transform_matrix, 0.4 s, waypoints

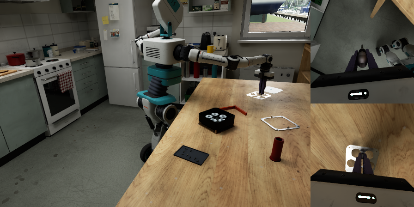R 519 -578 59, 0 0 -100, -13 -99 0, 7. L 422 392 260, 1 0 -100, -26 -97 0, 29. Base. Camera -1045 -1295 650, 56 74 -39, 78 -62 -5
right matrix: 0.992 -0.126 0.001 0.519 -0.126 -0.992 -0.002 -0.578 0.001 0.002 -1.000 0.059; gripper: 0.007
left matrix: 0.965 -0.261 0.007 0.422 -0.261 -0.965 0.001 0.392 0.007 -0.003 -1.000 0.260; gripper: 0.029
base: 0.000 0.000 0.000

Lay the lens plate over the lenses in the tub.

right matrix: 0.992 -0.126 -0.001 0.518 -0.126 -0.992 -0.001 -0.579 -0.001 0.001 -1.000 0.142; gripper: 0.000
left matrix: 0.965 -0.261 0.008 0.422 -0.261 -0.965 0.001 0.392 0.007 -0.003 -1.000 0.261; gripper: 0.000
